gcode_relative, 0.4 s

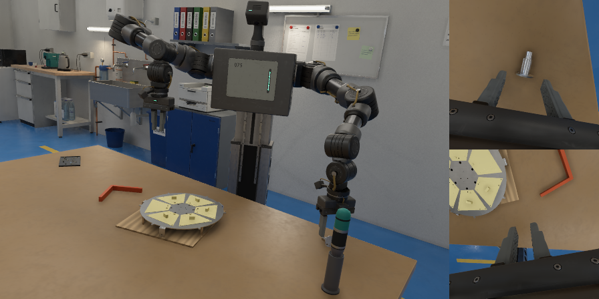R 440 -300 1047, 0 -1 -100, -14 -99 1, 22. L 606 374 812, 0 0 -100, -46 89 0, 58. Base. Camera 1725 231 1353, -94 -19 -26, -22 97 7

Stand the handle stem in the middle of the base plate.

T2 G91 G1 X-0.1 Y1.2 Z-25.0
